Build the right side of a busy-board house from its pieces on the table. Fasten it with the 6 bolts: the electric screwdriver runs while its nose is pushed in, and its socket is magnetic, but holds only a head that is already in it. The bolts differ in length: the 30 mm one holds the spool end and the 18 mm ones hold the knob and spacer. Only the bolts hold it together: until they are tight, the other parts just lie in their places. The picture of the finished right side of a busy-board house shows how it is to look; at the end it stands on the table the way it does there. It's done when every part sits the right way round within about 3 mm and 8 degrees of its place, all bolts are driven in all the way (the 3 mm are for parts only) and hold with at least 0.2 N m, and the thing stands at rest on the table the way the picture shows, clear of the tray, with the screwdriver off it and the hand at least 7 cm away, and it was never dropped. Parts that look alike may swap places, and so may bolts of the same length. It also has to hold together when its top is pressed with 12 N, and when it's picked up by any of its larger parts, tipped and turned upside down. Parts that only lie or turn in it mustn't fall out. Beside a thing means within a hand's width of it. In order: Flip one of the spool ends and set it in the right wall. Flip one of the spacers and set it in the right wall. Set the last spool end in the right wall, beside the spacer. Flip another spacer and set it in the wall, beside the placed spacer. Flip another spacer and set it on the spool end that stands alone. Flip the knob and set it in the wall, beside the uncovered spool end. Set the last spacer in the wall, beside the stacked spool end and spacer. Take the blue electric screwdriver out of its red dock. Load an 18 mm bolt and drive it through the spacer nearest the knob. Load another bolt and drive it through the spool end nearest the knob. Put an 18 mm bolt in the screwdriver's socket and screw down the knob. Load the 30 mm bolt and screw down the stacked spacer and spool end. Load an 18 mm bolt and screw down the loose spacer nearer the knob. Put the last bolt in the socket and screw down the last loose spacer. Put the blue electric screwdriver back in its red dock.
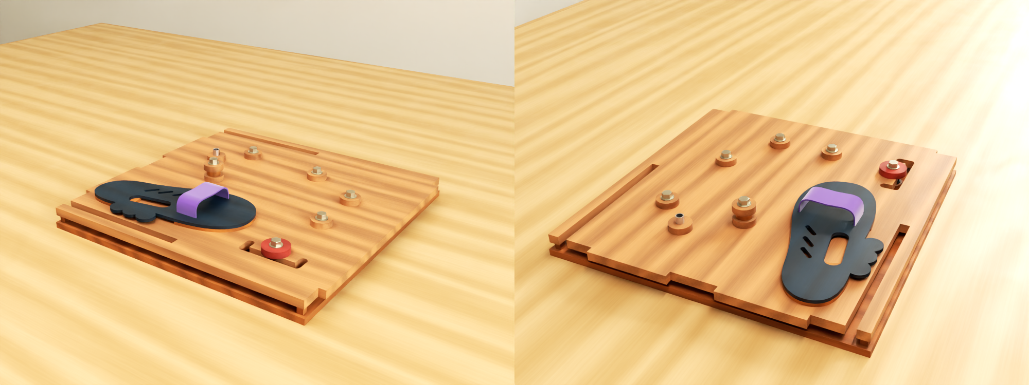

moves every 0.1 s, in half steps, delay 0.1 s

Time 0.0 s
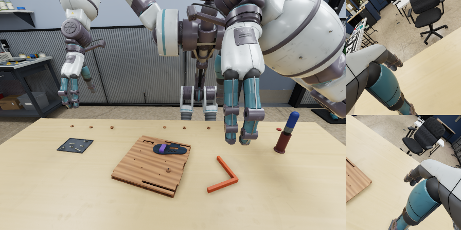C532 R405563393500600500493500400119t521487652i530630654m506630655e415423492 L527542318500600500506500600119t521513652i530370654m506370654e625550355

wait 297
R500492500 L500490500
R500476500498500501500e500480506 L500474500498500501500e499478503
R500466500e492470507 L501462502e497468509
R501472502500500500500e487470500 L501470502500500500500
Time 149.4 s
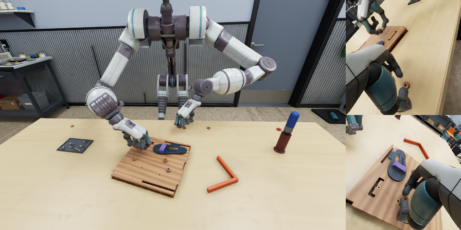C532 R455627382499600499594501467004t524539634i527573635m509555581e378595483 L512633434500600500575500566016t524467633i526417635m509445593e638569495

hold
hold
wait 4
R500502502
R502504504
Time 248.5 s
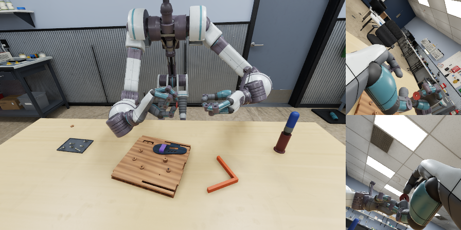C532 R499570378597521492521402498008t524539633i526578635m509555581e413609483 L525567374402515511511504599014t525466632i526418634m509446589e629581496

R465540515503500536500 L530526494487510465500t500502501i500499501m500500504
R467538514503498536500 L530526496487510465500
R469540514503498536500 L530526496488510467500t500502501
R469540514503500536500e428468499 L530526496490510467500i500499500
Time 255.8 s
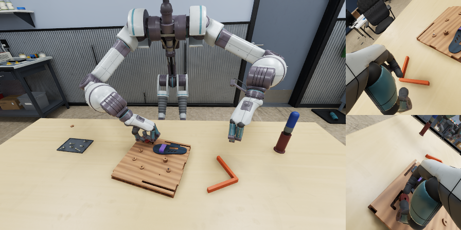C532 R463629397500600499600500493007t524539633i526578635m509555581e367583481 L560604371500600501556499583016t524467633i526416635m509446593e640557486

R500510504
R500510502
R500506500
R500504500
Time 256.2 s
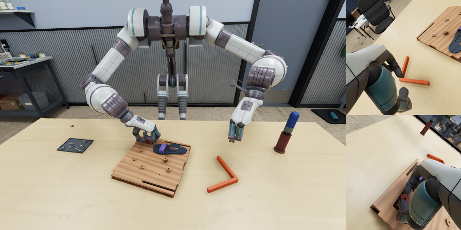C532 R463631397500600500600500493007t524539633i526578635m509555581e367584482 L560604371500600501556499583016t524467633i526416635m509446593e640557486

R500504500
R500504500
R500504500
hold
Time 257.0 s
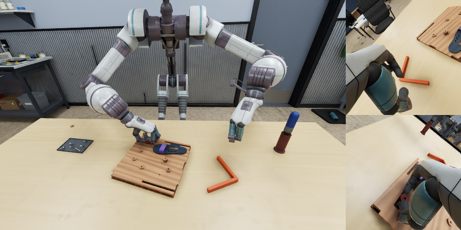C532 R463632397500600500600500493007t524539633i526578635m509555581e367584482 L560604371500600501556499583016t524467633i526416635m509446593e640557486

hold
hold
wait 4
Rt500502500i500498500
Rt500501500i500499500
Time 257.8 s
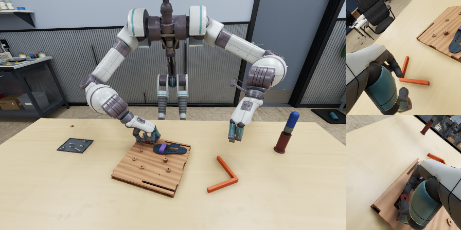C532 R463632397500600499600500493007t524539633i526578635m509555581e367584482 L560604371500600501556499583016t524467633i526416635m509446593e640557486

Rt500499500i500501500
hold
Rt500498500i500502500
Rt500496500i499504500m500499504
Rt500494500i499506500m500500507
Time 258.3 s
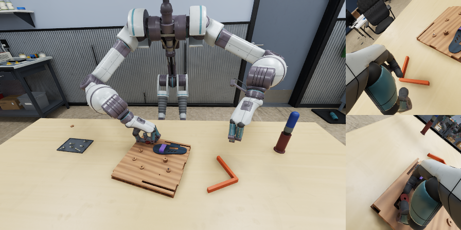C532 R463632397500600499600500493011t524537633i526580635m509555582e367584482 L560604371500600501556499583016t524467633i526416635m509446593e640557486

Rm500499509
Rm500500507
hold
Rm500500502
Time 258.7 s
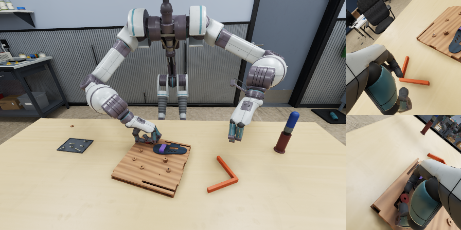C532 R463632397500600499600500493017t524532633i525585635m509554592e367584482 L560604371500600501556499583016t524467633i526416635m509446593e640557486

hold
Rm500500501
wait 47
R500494500
R498478500
R494460502
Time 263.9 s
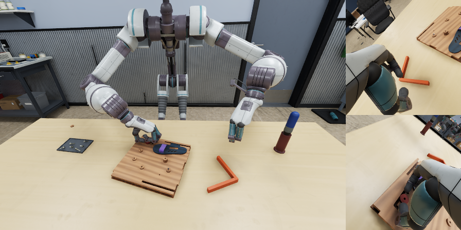C532 R462630397500600499600500493017t524532633i525585635m509554592e366584482 L560604371500600501556499583016t524467633i526416635m509446593e640557486

R484442507t500502500i500498500m500500499
R465438515500502500500t500503499i500497499m500499496
R436460525500504500500
R414488534502506500500t500499501i500500501m500500502
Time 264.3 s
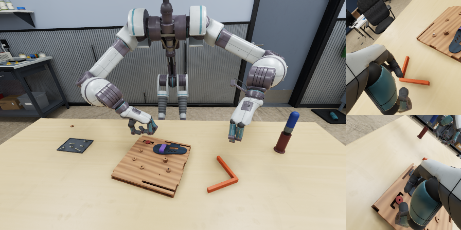C532 R455619400499600499600501491013t524534632i526582634m509553589e359579485 L560604371500600501556499583016t524467633i526416635m509446593e640557486

R406500535502506500500i500501501
R404502531502506500500
R406502531502506500500
R404502531
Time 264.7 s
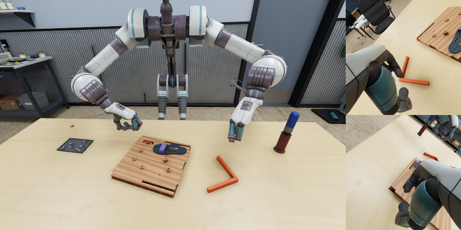C532 R434619408500600499599500487016t524533634i526583635m509554593e346573500 L560604371500600501556499583016t524467633i526416635m509446593e640557486

R404500533500504500500e444456564
R406500535500506500500
R408500535502506500500
R410502535502506500500
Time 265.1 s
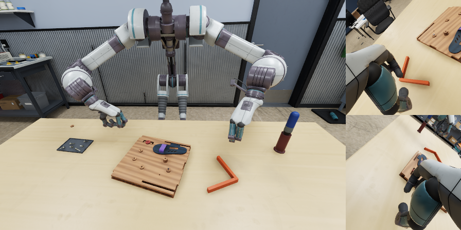C532 R413619415500600499599500483016t524533634i526583635m509554593e334564514 L560604372500600501556500583016t524467633i526416635m509446593e640557486

R410500535500506500500
R408500537500506500500
R404502535502506500500
R402502533502504502500
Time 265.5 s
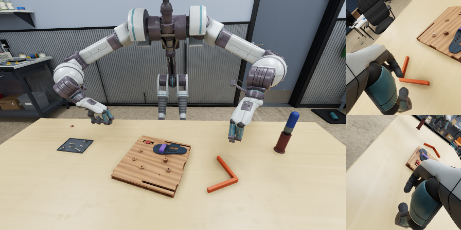C532 R393619423500600499598500479016t524533634i526583635m509554593e326552528 L560604371500600501556500583016t524467633i526416635m509446593e640557486

R404500533500504502500e469432548
R406498535500506500500
R404498535502506500500
R404498535502506500500
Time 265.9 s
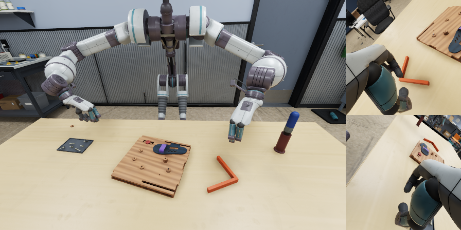C532 R372618431500600500597500475016t524533634i526583635m509554593e320537538 L560604371500600501556500583016t524467633i526416635m509446593e640557486

R404500535500506500500
R402502535500506502500
R404504535500506502500
R408504535502504500500
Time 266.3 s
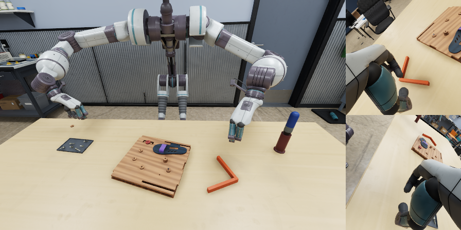C532 R351619438500600499596500470016t524533634i526583635m509554593e317522544 L560604371500600501556499583016t524467633i526416635m509446593e640557486

R408508533502504500500
R418520530500506500500
R447548520
R477566510
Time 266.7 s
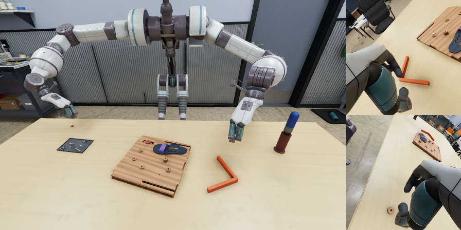C532 R335624444500600499594499467016t524533634i526583635m509554593e317516546 L560604372500600501556500583016t524467633i526416635m509446593e640557486

R494560502
R498538498
R500518500
hold
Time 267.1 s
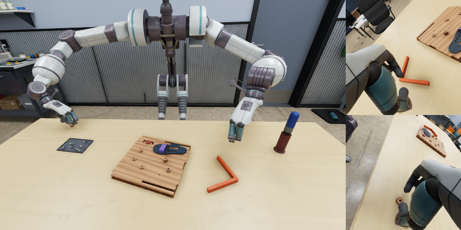C532 R334633445500600500595499467016t524533634i526583635m509554593e318525545 L560604371500600501556499583016t524467633i526416635m509446593e640557486

R502498500500500502500
R502500500
hold
hold
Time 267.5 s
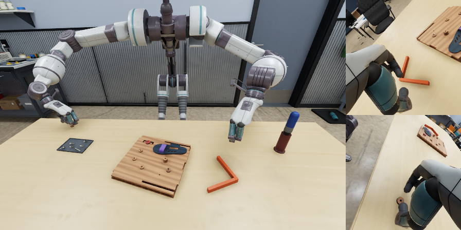C532 R334633445500600500595500467016t524533634i526583635m509554593e318524545 L560604371500600501556499583016t524467633i526416635m509446593e640557486

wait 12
Rt500502500i500498500
R500504502t500502499i500498499m500500499
R500510502t500504499i500497499m500500496
R502512504i500497499
